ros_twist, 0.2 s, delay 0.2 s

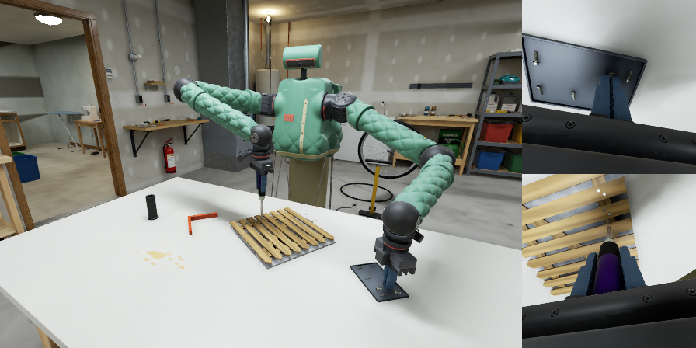R 695 75 172, 0 0 -100, -56 -83 0, 30. L 843 571 20, 0 0 -100, 78 62 0, 2. Base. Camera 1536 539 539, -83 -46 -31, -48 88 0

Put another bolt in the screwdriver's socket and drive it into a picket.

right_twist: {linear: {x: 0.000, y: 0.000, z: 0.000}, angular: {x: 0.00, y: 0.00, z: 0.00}}
right_gripper: {position: 0.019}
left_twist: {linear: {x: -0.004, y: -0.043, z: 0.086}, angular: {x: -0.12, y: 0.07, z: -0.60}}
left_gripper: {position: 0.003}
cmd_vel: {linear: {x: 0.000, y: 0.000}, angular: {z: 0.00}}
